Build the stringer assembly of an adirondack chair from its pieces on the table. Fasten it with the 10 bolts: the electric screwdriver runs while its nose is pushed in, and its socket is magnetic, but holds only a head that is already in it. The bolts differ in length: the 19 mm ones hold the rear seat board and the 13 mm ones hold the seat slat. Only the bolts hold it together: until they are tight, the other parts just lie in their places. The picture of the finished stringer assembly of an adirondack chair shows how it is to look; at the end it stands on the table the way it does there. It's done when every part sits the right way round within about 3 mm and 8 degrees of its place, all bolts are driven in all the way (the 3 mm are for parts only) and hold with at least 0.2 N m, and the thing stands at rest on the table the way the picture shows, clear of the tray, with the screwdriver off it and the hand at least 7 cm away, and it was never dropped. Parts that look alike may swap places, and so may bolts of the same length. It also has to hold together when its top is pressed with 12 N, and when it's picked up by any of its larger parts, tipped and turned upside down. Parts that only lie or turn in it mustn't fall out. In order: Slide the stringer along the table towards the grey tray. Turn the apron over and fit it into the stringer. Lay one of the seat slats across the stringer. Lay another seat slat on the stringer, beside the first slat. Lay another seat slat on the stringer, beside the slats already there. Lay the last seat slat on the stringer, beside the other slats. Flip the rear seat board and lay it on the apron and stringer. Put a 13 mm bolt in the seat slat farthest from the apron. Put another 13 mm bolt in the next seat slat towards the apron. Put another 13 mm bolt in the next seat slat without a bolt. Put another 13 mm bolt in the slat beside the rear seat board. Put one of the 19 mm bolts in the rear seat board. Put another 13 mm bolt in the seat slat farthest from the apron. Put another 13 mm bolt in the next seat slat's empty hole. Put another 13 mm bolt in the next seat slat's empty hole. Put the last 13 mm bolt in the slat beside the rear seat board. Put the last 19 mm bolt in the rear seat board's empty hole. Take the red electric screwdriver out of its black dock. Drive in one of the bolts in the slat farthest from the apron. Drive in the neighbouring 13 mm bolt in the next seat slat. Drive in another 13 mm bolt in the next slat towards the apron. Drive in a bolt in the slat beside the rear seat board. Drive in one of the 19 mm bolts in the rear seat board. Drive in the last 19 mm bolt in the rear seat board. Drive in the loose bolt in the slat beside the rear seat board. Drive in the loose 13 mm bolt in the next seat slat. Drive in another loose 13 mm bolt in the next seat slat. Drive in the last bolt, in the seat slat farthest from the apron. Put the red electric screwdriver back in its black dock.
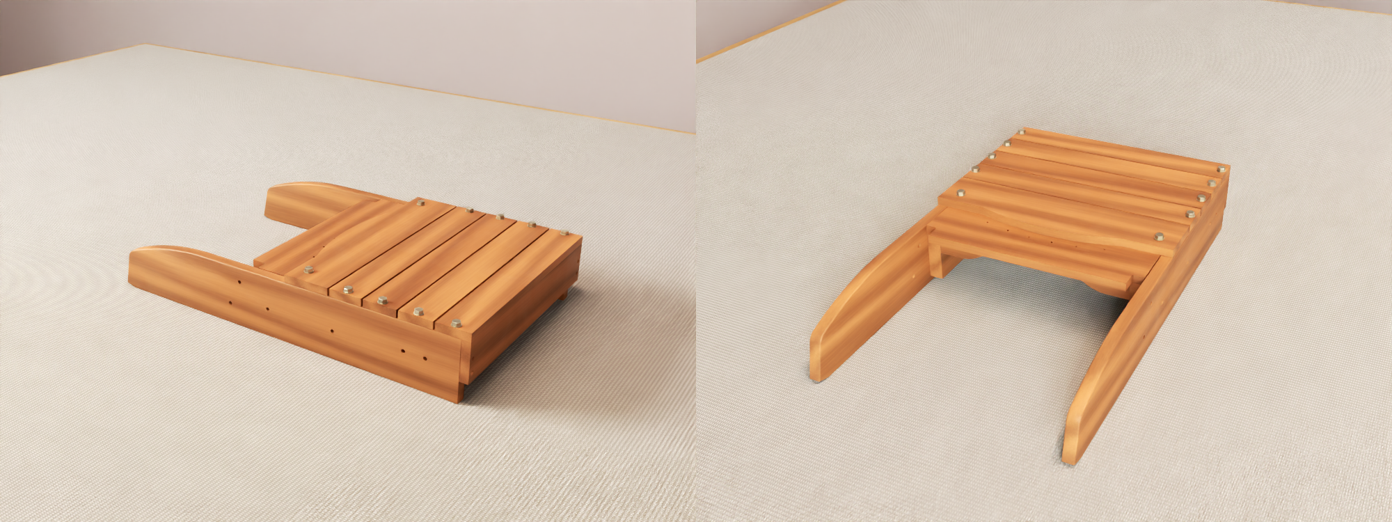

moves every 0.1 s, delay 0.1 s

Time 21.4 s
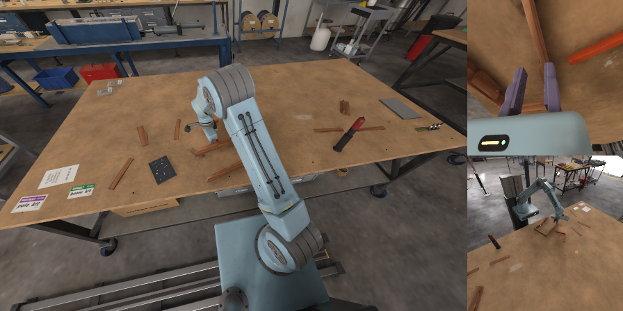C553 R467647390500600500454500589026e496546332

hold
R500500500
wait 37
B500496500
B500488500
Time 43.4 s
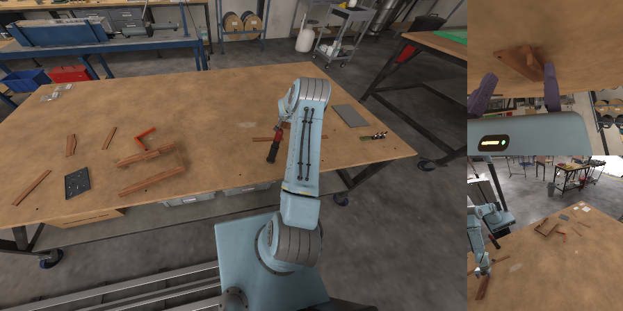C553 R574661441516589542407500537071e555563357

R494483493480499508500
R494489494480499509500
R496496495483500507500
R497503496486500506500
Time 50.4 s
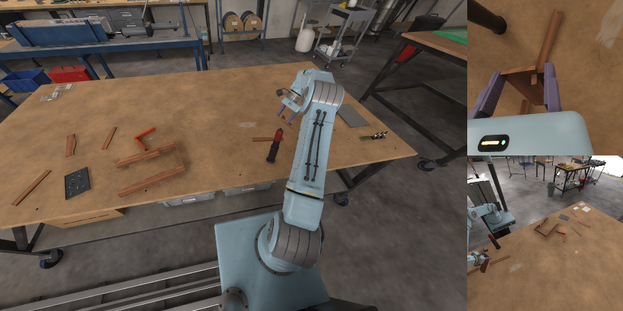C553 R556629416446578469450500586058e565567356

R476483510491521527500
R477485515493520526500
R476488521495520527500
R475491527497521528500
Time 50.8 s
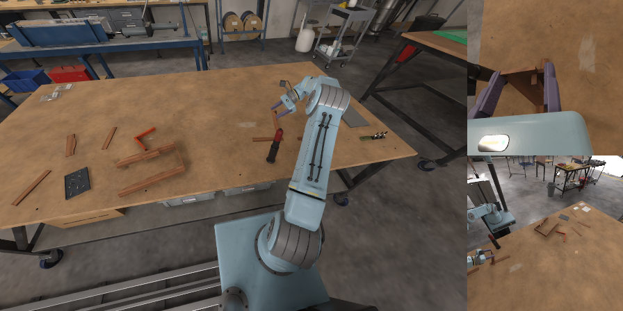C553 R546621421413546481478499598058e571570356

R475495533499521527500
R475501538500521526500
R479514536501517522500
R485526531502512515500
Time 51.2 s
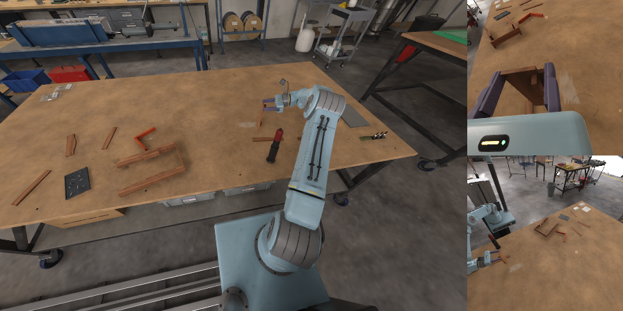C553 R535619434401508509509500600058e571577359

R500528518500507501500
R516523504497503486500
R527517496495501477500
R529519495494501473500
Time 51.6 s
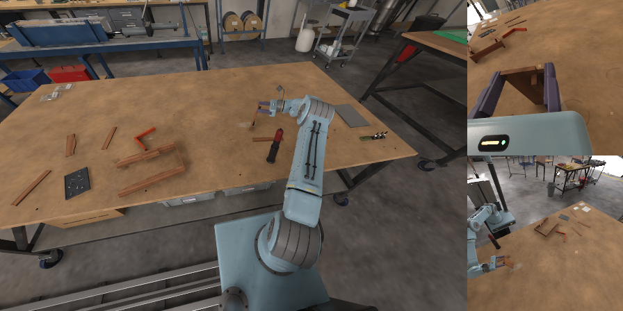C553 R533628442402501520520500598059e570585362

R528520495495500471500
R525520495495500471500
R525521496495500470500
R524522495495500471500
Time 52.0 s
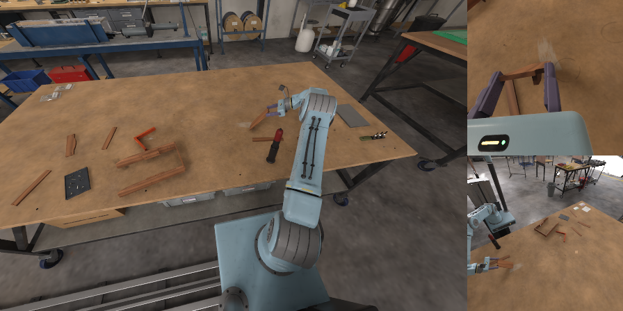C552 R546634440410539518520501598059e568578361

R522523496495501471500
R520524497494501471500
R518524498494500471500
R516525498494500472500
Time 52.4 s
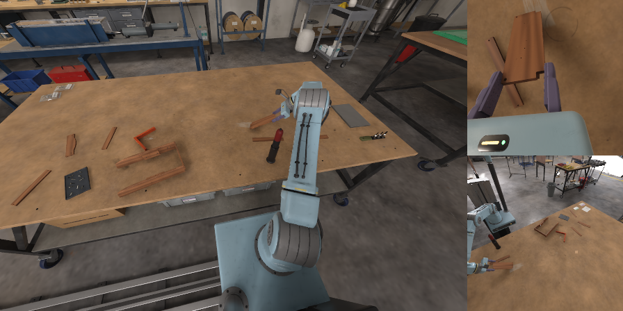C553 R558644437437577513520500598059e560574361

R512524498495500475500
R508521498496500478500
R506519498496500481500
R504517499496500484500
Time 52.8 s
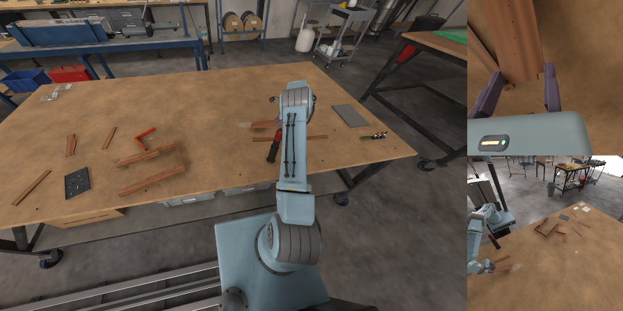C553 R563654437469595507520500598059e549575363

R503516499497500486500
R502513499497500487500
R502511499497500488500
R502510500498500490500
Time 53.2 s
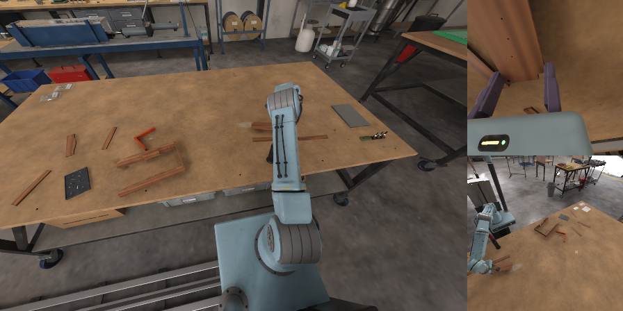C553 R565660436490599502521500598059e540578365

R501506500499500494500
hold
R500501500
R500501500500500499500
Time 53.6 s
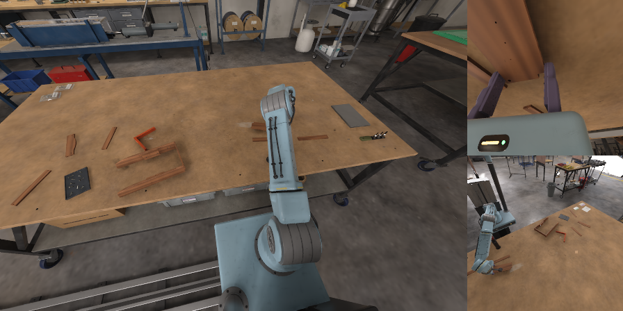C553 R566663436499600500521500598058e536581366

hold
hold
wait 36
R500497500
R501491499
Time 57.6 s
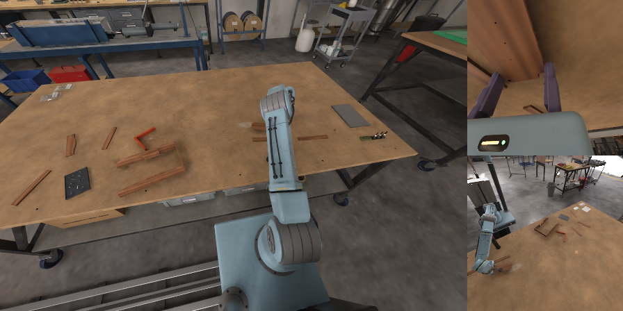C553 R566663436500600500521500598058e536581366

R500487499
R500488500
R500491501
hold
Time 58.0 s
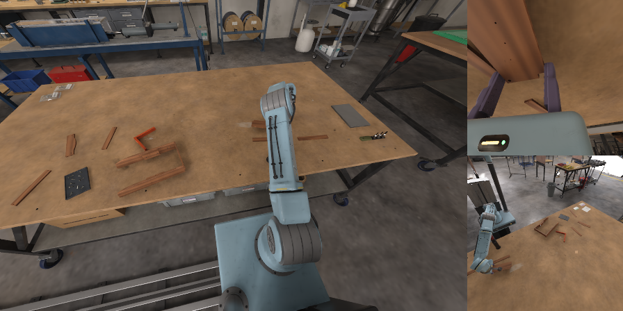C553 R566659436500600500521500598058e536579365

hold
hold
hold
B500502500
B500511500
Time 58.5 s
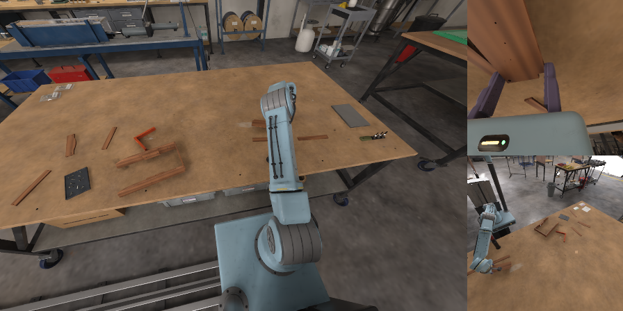C553 R566658436500600500521500598058e536578365

B500526500
B500540500
B500549499
B500552499
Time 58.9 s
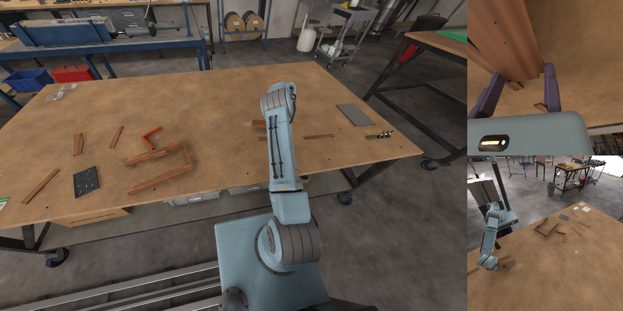C553 R566658436500600500521500598058e539578366

B500548499
B500537500
R502500500 B500522500
hold
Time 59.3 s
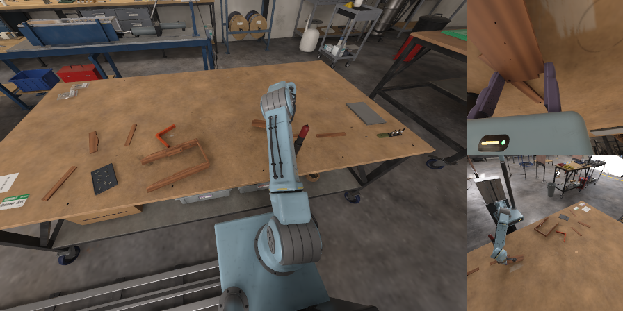C553 R566658436500600500521500598058e537578365

hold
hold
hold
hold
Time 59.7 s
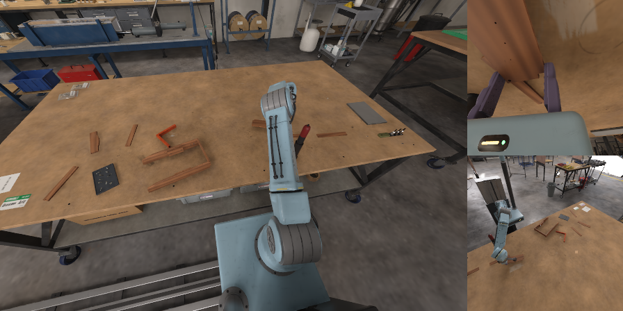C553 R566658436500600500521500598058e536578365

hold
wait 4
R499499499
R492496489500496500500
R484493478500492500500
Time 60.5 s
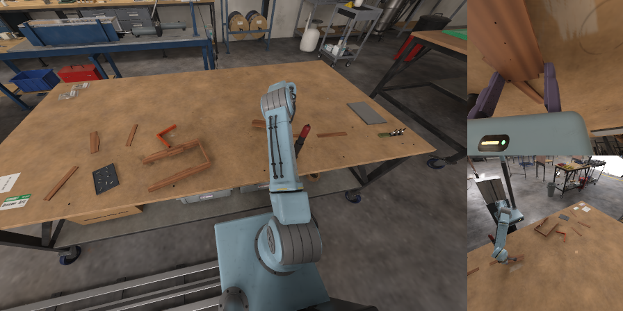C553 R565657435500600500520500598058e536578365

R474490469500488500500
R467491465500485500500
R462491464499483499500
R461491465499482499500
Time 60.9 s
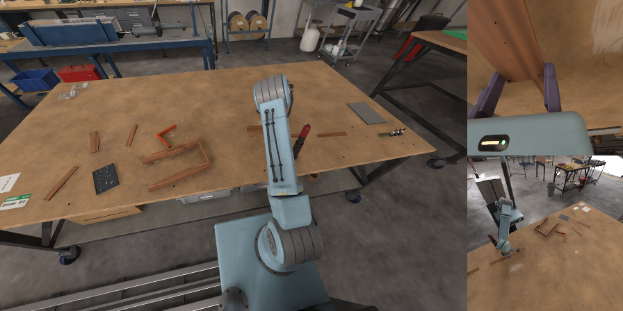C553 R554654422500600501501499600058e527563357

R459492467499482500500
R458492468500482500500
R457493471500482500500
R456494472499481499500
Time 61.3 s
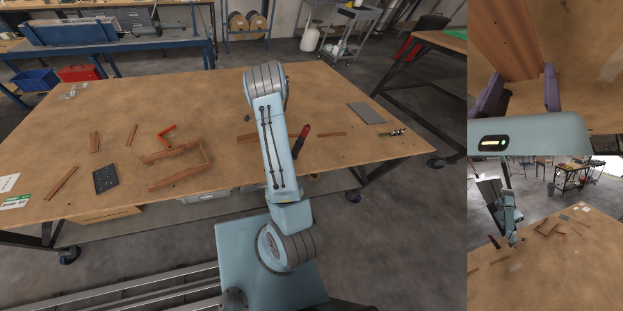C553 R538651409501600501477499597058e518550346

R457495473499481499500
R455495473500481500500
R455495475500481500500
R453496476500480500500
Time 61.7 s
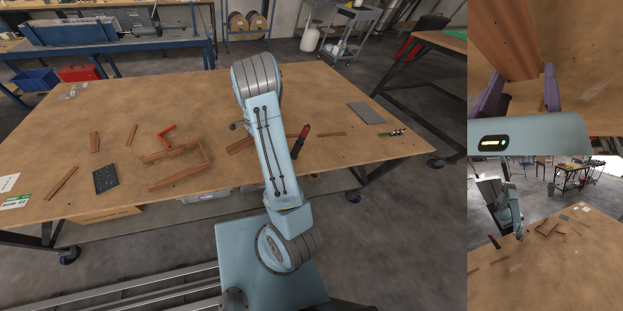C553 R517648395501600502447499585058e511543336

R454495478500480500500
R453494479500480500500
R452496480500480499500
R450497481500480499500
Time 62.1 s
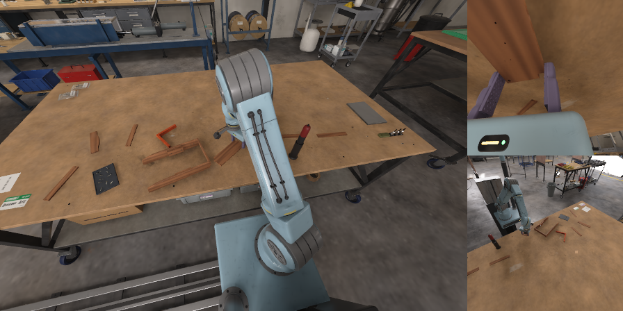C553 R496646386501600502424500565058e504538327

R451497482500480500500
R451497483500480500500
R449497485501480500500
R448497486501480500500
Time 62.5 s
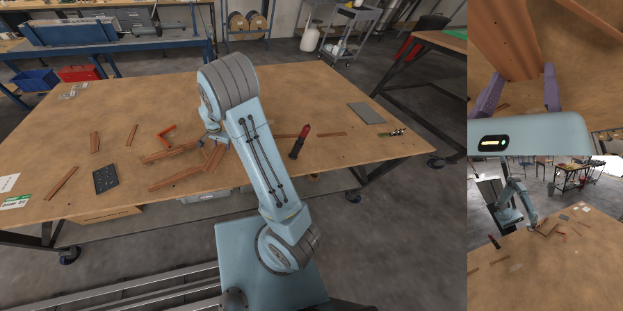C553 R475645378502600503408500538058e496538321

R448497488500479500500
R448497489500479500500
R448498492500480501500
R447498495501480501500
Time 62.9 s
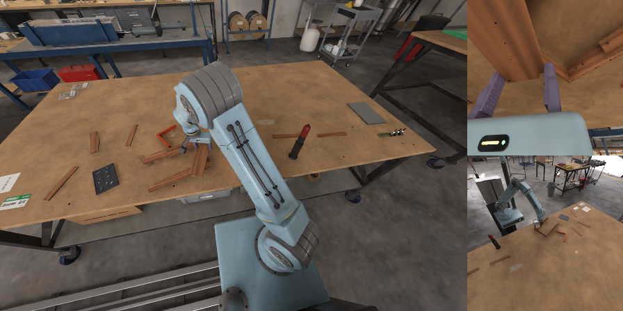C553 R455644373501600504401500512058e488540318

R447497497501480500500
R447496498500480500500
R449496501500480501500
R450497505501480501500
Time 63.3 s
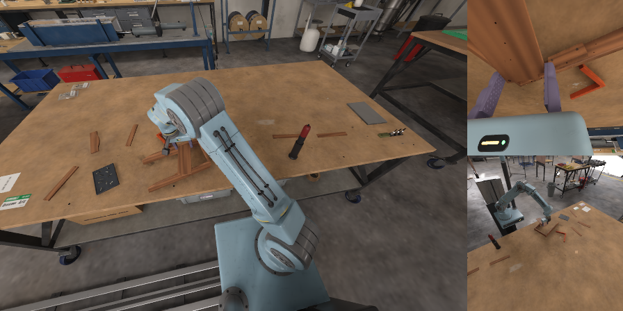C553 R429642371499600505403500478058e479548318

R453499508501482500500
R459503510500485500500
R474509508500491501500
R491514504
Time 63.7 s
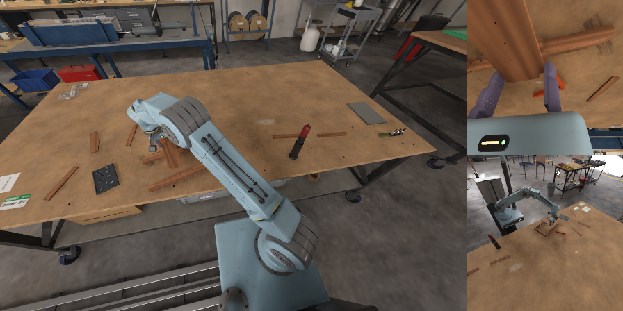C553 R410642374498600505411500454058e470561323

R499510501
hold
hold
hold
hold
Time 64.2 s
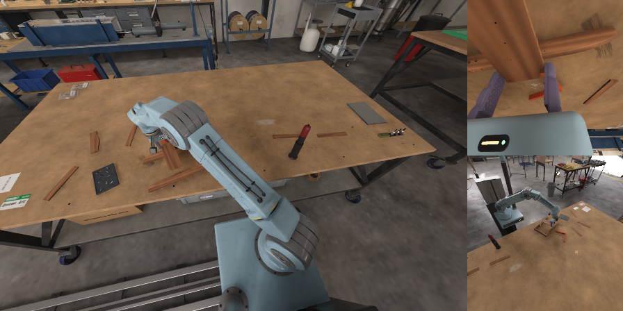C553 R409646375497600505412499453058e469564324

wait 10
R501505498
R502511497499501500500
R501513497
R501512499
